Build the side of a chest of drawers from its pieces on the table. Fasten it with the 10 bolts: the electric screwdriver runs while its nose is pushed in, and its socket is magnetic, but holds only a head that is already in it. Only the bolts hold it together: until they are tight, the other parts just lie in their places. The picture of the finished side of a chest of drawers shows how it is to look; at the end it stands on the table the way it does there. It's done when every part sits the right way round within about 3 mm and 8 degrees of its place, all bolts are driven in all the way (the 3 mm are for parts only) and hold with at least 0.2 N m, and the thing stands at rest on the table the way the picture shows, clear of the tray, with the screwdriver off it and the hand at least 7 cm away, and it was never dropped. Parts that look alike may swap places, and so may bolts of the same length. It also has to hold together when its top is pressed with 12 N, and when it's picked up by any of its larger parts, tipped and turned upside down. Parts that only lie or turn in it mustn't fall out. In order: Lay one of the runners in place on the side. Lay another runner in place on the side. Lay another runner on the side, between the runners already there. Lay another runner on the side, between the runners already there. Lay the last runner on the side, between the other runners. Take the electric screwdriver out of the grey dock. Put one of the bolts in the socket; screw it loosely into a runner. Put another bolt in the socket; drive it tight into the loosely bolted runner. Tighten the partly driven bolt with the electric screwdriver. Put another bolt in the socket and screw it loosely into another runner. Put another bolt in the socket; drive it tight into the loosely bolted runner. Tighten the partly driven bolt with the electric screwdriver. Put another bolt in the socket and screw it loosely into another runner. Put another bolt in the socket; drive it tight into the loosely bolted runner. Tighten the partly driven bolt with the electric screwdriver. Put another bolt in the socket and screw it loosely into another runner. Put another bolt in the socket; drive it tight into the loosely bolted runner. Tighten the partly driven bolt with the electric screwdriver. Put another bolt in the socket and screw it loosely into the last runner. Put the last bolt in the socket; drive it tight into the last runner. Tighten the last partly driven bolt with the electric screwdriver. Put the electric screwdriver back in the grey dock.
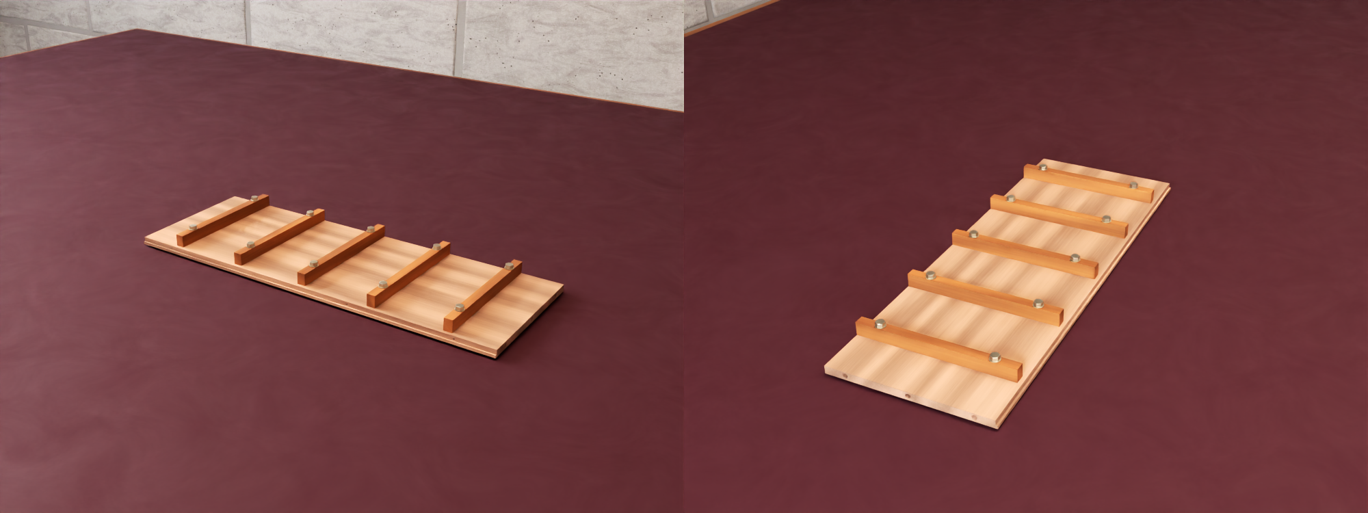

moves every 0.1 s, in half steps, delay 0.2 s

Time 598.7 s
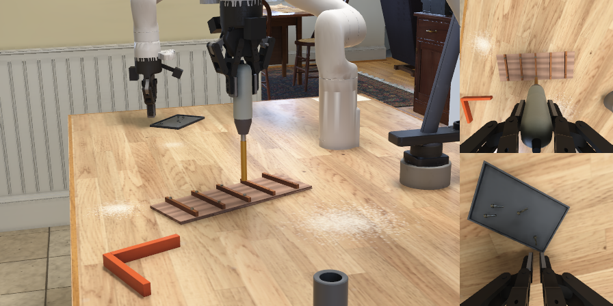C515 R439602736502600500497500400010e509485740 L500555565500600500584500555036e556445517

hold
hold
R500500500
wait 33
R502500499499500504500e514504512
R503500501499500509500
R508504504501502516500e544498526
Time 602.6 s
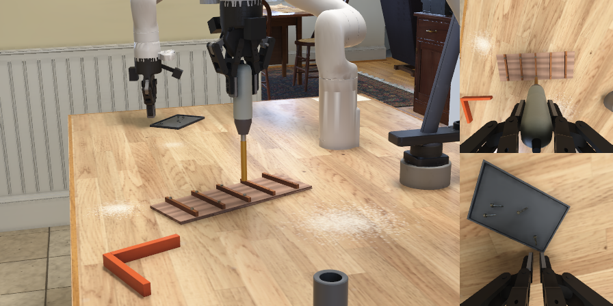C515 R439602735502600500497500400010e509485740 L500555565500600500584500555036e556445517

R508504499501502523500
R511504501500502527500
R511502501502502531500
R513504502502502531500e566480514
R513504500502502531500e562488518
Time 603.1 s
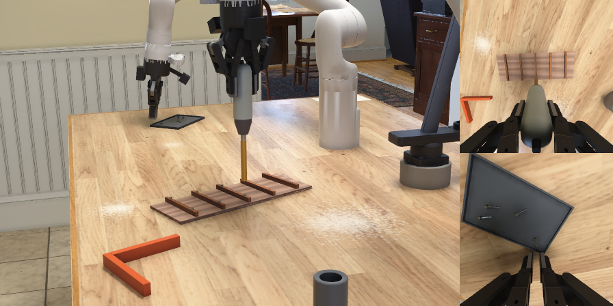C515 R440603736486599500496500400010e520483745 L500555565500600500584500555036e556445517

R511504501501502529500
R508504498502502525500
R506508498501502516500
R503510497
R503510501
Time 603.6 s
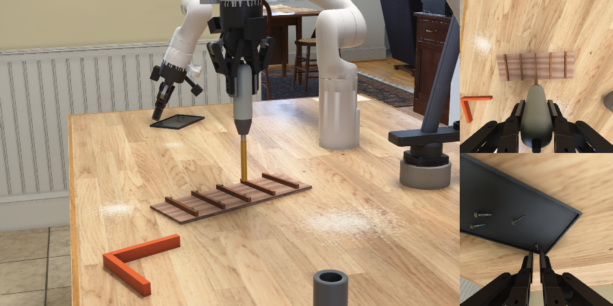C515 R443604736462593503494500400010e532477746 L500555565500600500584500555036e556445517

R500510500
R500508500
R500506500
hold
R501504502500500500497
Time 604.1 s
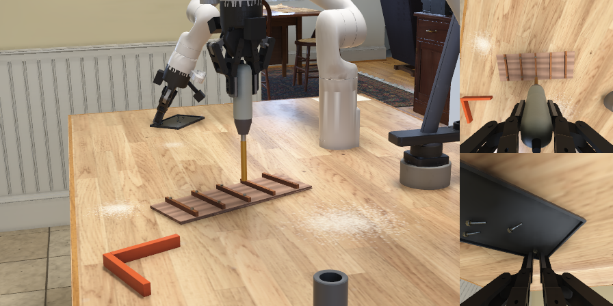C515 R444607736458591503493500400010e530476744 L500555565500600500584500555036e556445517

R501504502500500500495
hold
hold
hold
hold
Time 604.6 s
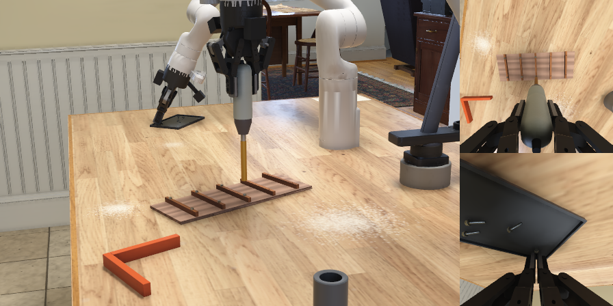C515 R444607735458590503494500400002e530476744 L500555565500600500584500555036e556445517

hold
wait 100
R503496501
R503482501
R499458498499500498500
R501438491499500496500
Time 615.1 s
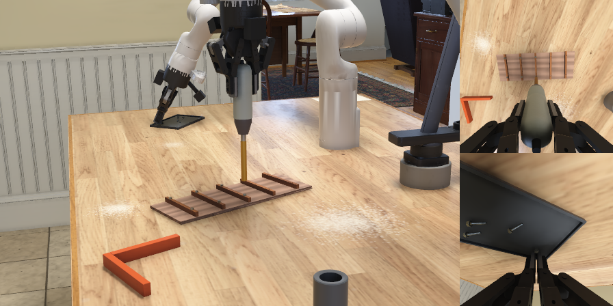C515 R444606736458591503493500400002e530476744 L500555565500600500584500555036e556445517

R508444474498500488500
R514464447499500477500
R520484424498502469500
R523492415497502463500
R527502409495502459500
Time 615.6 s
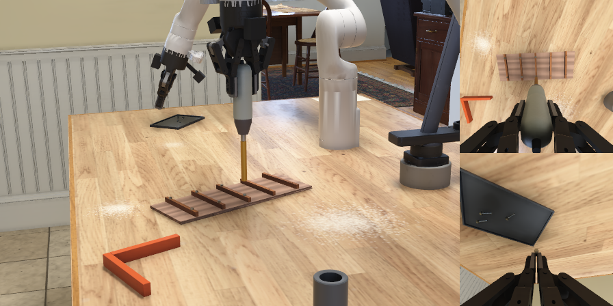C515 R446594728469595502493500400002e535472742 L500555565500600500584500555036e556445517

R527502407497502459500
R527504407498502461500e414520467
R527504409496502461500
R527504409495502459500
R525502408495502459500
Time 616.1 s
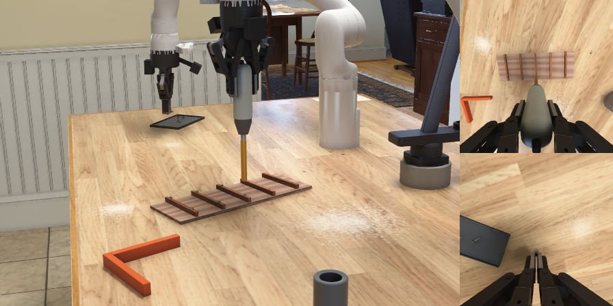C515 R454594704503600500491500400002e516472733 L500555565500600500584500555036e556445517

R527502407495502459500
R529502409497502459500
R529502409497502459500 L500498500500498500500
R527502409495502459500 L501496502500494500500
R527500409495502459500 L503494503500484500500
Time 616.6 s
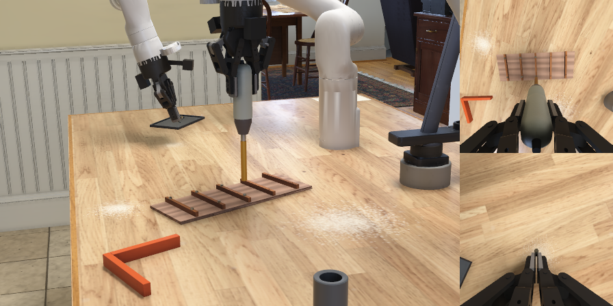C515 R461594680538592495489500401002e494481721 L500555565500600500584500555036e556445517

R529500407496502461500 L506490506500476500500
R528502405496504468500 L508488506500470500500
R529504402496506476500 L511486507500466500500
R530502398498506482500 L511488507500464500500
R531502395498506486500 L509488510500464500500
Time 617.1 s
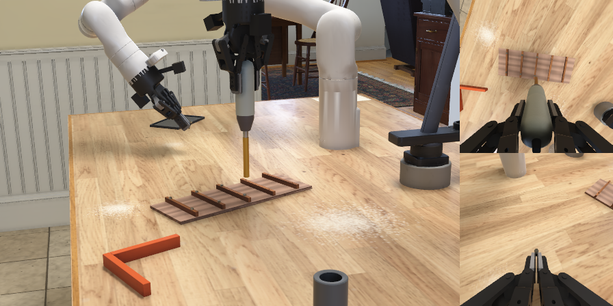C515 R467594658563577491486500401002e475496707 L502553566500600500573500568036e557444518

R531500395496506489500 L509488508500466500500
R531500393496506489500 L509486508500466500500
R528498392496508489500 L511488507500464500500
R529500394498508488500 L511488507500464500500
R527500395496508489500 L511488507500464500500
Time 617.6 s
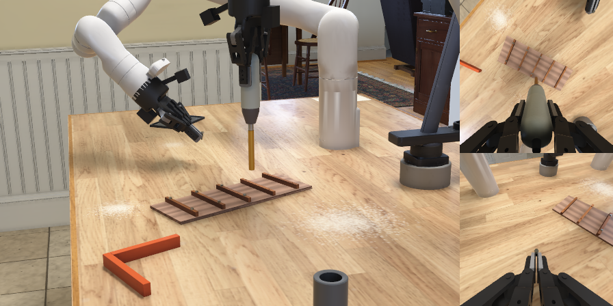C515 R476594627573567485481500402002e466502692 L504550568501600500543500590036e561443520

R527500395496506489500 L511486507500464500500
R526502397496508489500 L509486510498464501500
R529502394494508489500 L509488508500464500500
R533504401497508490500 L511488507500466500500
R539504405497506490500 L508486506500466500500
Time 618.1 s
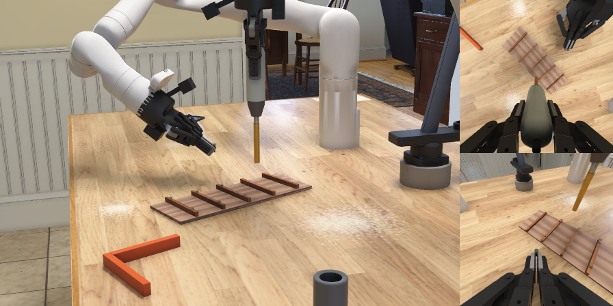C515 R484594598579558479474500403002e461510675 L508547570500600500510500599036e564442522

R549506423 L509488510500468500500
R560510445497504497500 L506490506500472500500
R564508464 L508494506500478500500
R556506480 L506500504500484500500
R542500486 L503506501500490500500
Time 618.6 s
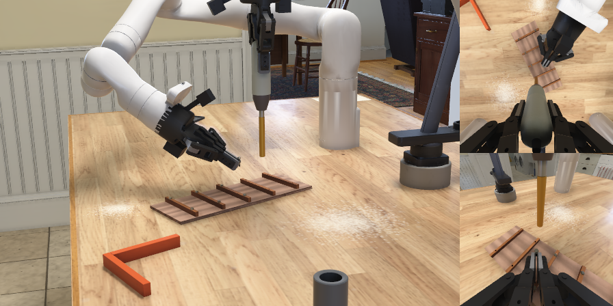C515 R496595579582553476471500404002e459516662 L510545571501600500483500599036e567441523

R525500492 L501506502500494500500
R512500498
hold
hold
hold
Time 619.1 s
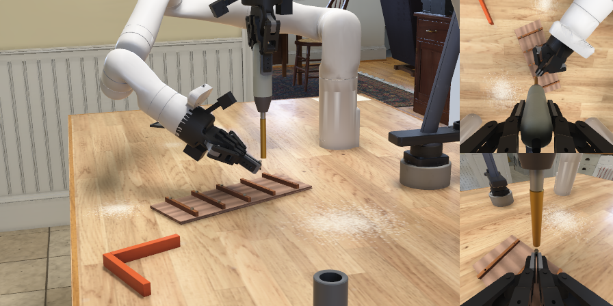C515 R506596575581552475471500404002e460514661 L511546572500600500474500596036e567441524

R500500500
L500498500
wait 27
L496500501
L492500502
L492500502
L492500502
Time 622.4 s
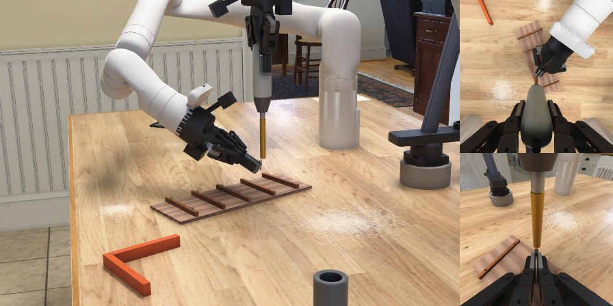C515 R506596575581552475470500405002e460514661 L510547572500600500474500597036e567441524

R500498500
L498502501
L501502502
L501502502
hold
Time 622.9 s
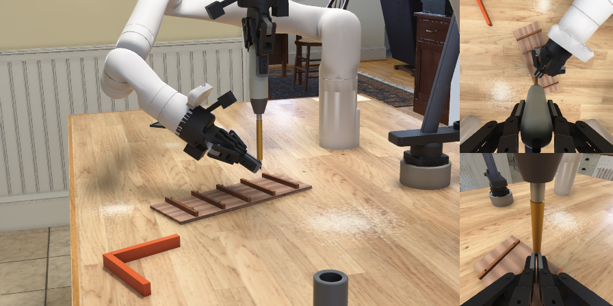C515 R506596575581552475470500405002e460514661 L509547572500600500474500596036e565442524

L500502500
hold
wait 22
L500500500500502500500
L500500500500514500500
L500500500500526500500
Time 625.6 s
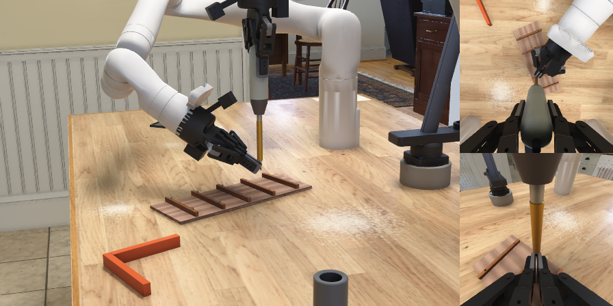C515 R506596575581553475470500405002e460514661 L509548573500600500474500596036e565442525

L500500500500532500500
L500500500500532500500
L500500500500532500500
L500500500500532500500
L499500498500532500500
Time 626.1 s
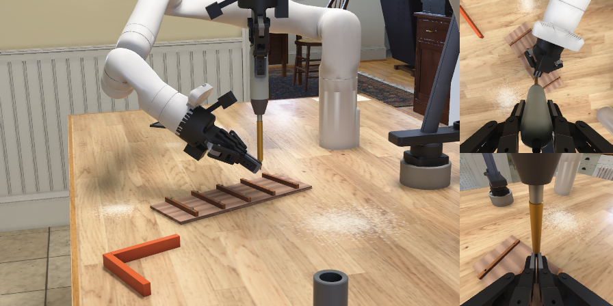C515 R506596575581553475470500405002e460514661 L509547573501600500499500600036e564442524

L500500500500532500500
L500500500500530500500
L500500500500530500500
L500500500500532500500
L497500499500532500500
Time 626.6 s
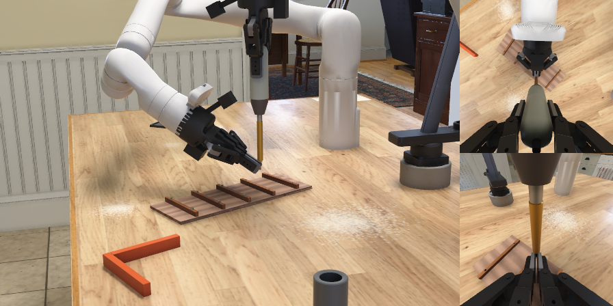C515 R506596575581553475470500405002e460514661 L509548573501600499529500596036e563442523

L500500500500532500500
L500498500500532500500
L500498500501532502500
L500500500500530500500
L500500500500530500500
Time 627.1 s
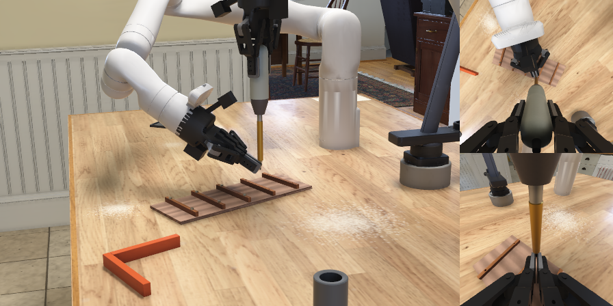C515 R506596575581553475470500405002e460514661 L509547573500600499556500583036e562443521

L500500500500532500500
L499498498500532500500
L499498498500532500500
L500500500500532500500
L500500500500526500500
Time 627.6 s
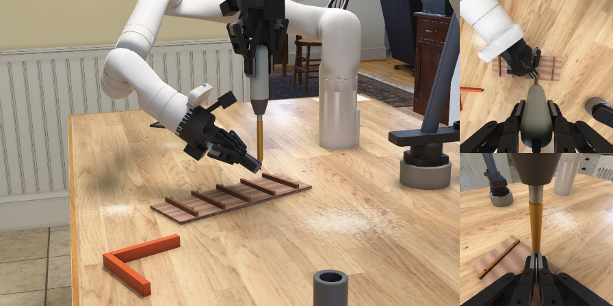C515 R506596575581553475470500405002e460514661 L508547573500600499578500562036e561443520

L500500500500508500500
L498500501500492500500
L500500500500490500500
hold
L500500500
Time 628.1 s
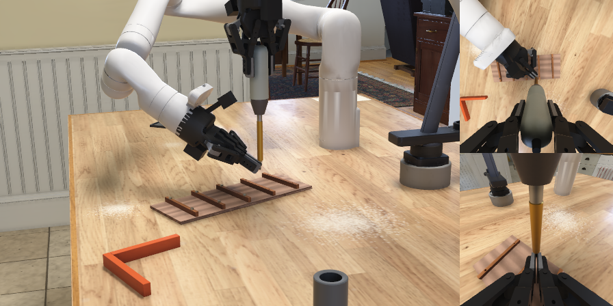C515 R506596575581553475470500405002e460514661 L508548574501600499584500554036e560443519

hold
hold
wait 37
L500500500501496502500
L500500500501482502500
L500500500500472500500
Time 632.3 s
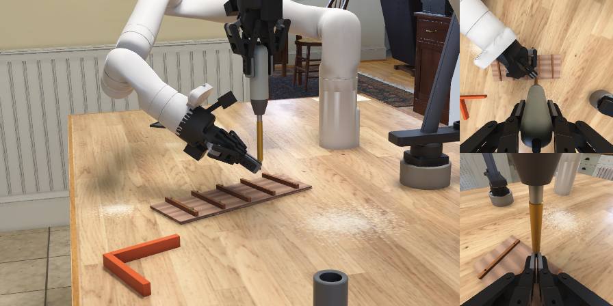C515 R506596575581553475470500405002e460514661 L508548574501600499584500555036e560443519

L500500500500468500500
L501500502500468500500
L501498502501470502500
L501498502500470500500
L500500500500468500500
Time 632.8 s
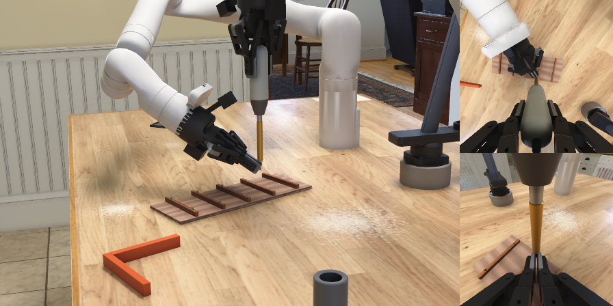C515 R506596575581553475470500405002e460514661 L508548573501600500570500571036e561443520

L500500500500468500500
L502500499500468500500
L500500500500468500500
L500500500500468500500
L500500500500470500500
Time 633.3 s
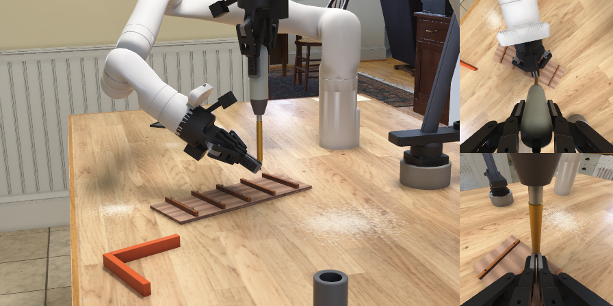C515 R506596575581553475470500405002e460514661 L508548573500600500543500590036e563442522

L500500500500470500500
L500500500500468500500
L500500500500468500500
L500498500500468500500
L500500500500468500500
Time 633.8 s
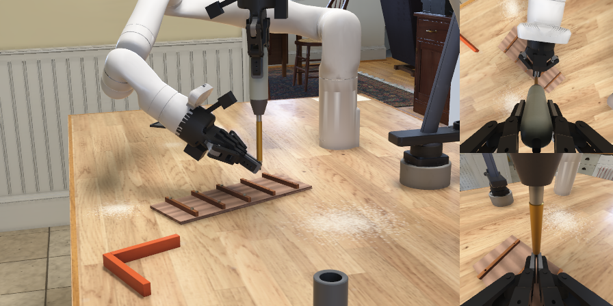C515 R506596575581553475470500405002e460514661 L509548573500600500515500599036e564442523

L500500500500468500500
L500500500500470500500
L500498500500470500500
L498500501500468500500
L498500501500476500500
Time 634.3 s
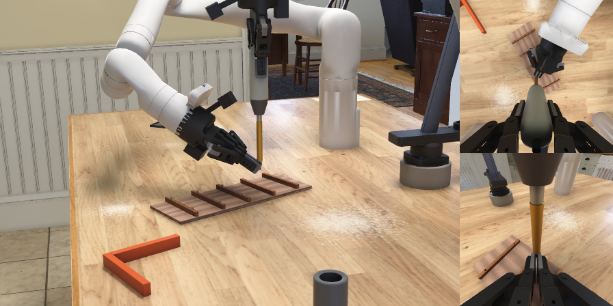C515 R506596575581553475470500405002e460514661 L509548573500600500485500599036e565442524

L500500500500496500500
L500500500500510500500
hold
hold
hold
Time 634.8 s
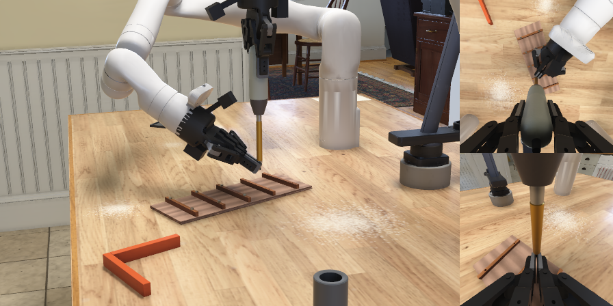C515 R506596575581553475470500405002e460514661 L509548573500600500473500596036e565442525

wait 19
L500498500
hold
hold
L500498500
hold
hold
hold
hold
hold
hold
hold
hold
L500496500
hold
hold
hold
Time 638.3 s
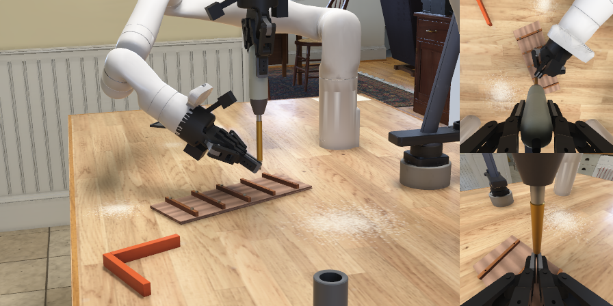C515 R506596575581552475470500405002e460514661 L509547572501600500474500596036e565442525

hold
hold
hold
hold
hold
hold
hold
hold
L500496500
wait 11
L500496500
L500494500
L502492499
L502490499
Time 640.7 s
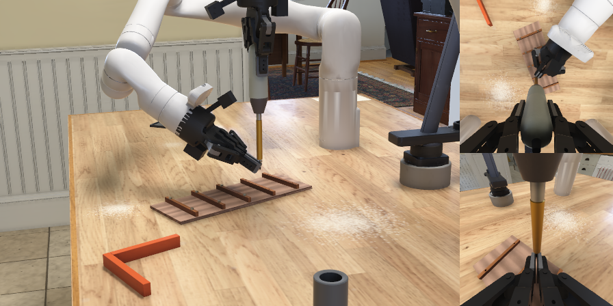C515 R506596575581552475470500405002e460514661 L509547572501600500474500596036e565442525

L506492500
L508494499
L510498497
L507498496
R500502500 L506498498
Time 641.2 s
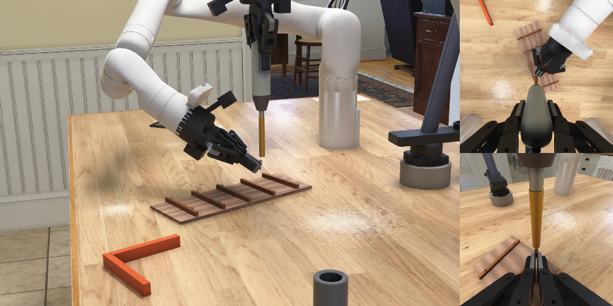C515 R506596575581552475470500405002e460514661 L510546572501600500474500596036e566442524

hold
L502498499
hold
hold
L500498500
hold
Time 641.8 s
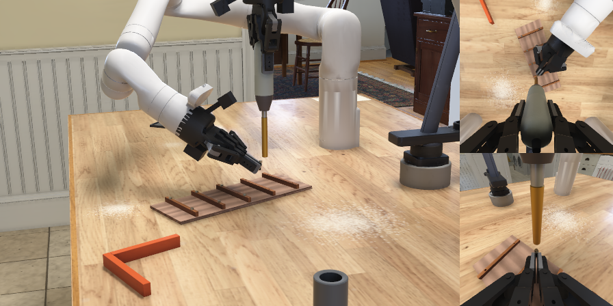C515 R506596575581552475470500405002e460514661 L511546572501600500474500596036e567441523

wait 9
R500500500499500498500
R500500500498500494500
R500502500498500492500
R500502500498500492500
R500500500498500494500
hold
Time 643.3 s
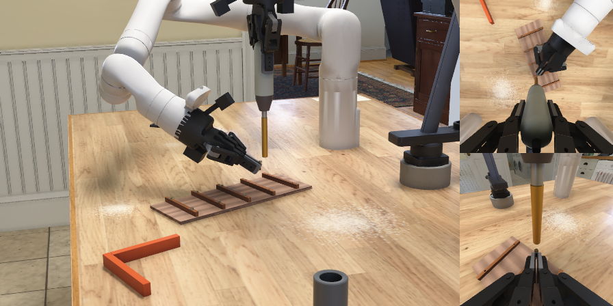C515 R506596575583549474470500405002e459517661 L511546572501600500474500596036e567441523

R500500500499500498500
hold
hold
hold
hold
